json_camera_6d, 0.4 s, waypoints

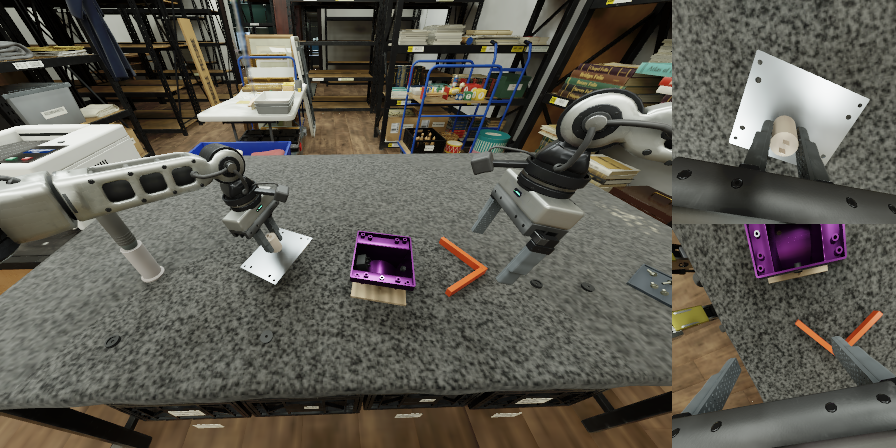R 265 42 388, -14 77 62, 15 -61 78, 110. L -149 42 538, 24 71 66, -37 70 -62, 27. Base. Camera 456, 0 -77 -64
{"right": {"position": [0.265, 0.042, 0.388], "rotation": [-0.979, -0.200, 0.030, 0.148, -0.606, 0.781], "gripper": 0.110}, "left": {"position": [-0.149, 0.042, 0.538], "rotation": [0.898, 0.093, -0.430, -0.368, 0.696, -0.617], "gripper": 0.027}, "base": [0.000, 0.000, 0.000]}

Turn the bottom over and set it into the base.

{"right": {"position": [0.169, 0.046, 0.384], "rotation": [-0.737, -0.636, -0.230, 0.153, -0.488, 0.859], "gripper": 0.070}, "left": {"position": [-0.131, 0.044, 0.508], "rotation": [0.877, -0.268, -0.398, -0.096, 0.715, -0.693], "gripper": 0.017}, "base": [0.000, 0.000, 0.000]}
